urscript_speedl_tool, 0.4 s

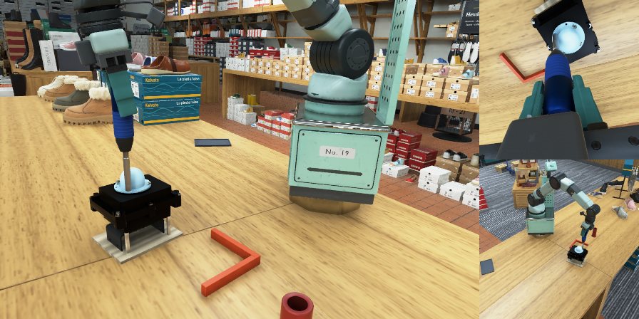R -196 106 579, 17 98 10, -49 0 87, 34. Camera 389, 1 32 95, 100 -4 0

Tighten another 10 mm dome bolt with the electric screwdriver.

speedl(in_tool([-0.002, 0.000, -0.019, 0.00, 0.00, 0.00]), a=5)
rq_move(190)
